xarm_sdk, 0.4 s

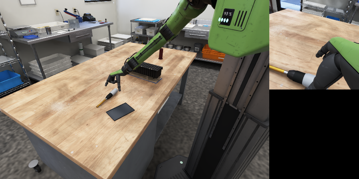R 309 -580 68, 37 20 -91, 58 -81 6, 70, tips 15 -12 123, 15 103 125, 6 44 74, -10 40 66. Base. Camera 538 277 606, -35 -76 -54, -91 42 0
arm.set_servo_cartesian([308.5, -579.6, 68.3, 176.1, -24.7, 37.4])
arm.set_gripper_position(619)
arm.move_thumb(14.9, -11.7, 123.1)
arm.move_index(14.9, 102.9, 124.6)
arm.move_middle(6.1, 43.6, 74.3)
arm.move_ring(-10.4, 40.0, 66.2)
base.move(0.0, 0.0, 0.0)

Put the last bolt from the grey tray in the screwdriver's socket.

arm.set_servo_cartesian([249.8, -586.1, 72.8, 175.0, -18.6, 56.6])
arm.set_gripper_position(390)
arm.move_thumb(14.9, 3.7, 124.3)
arm.move_index(15.5, 80.3, 111.1)
arm.move_middle(6.0, 43.4, 74.5)
arm.move_ring(-10.4, 40.0, 66.3)
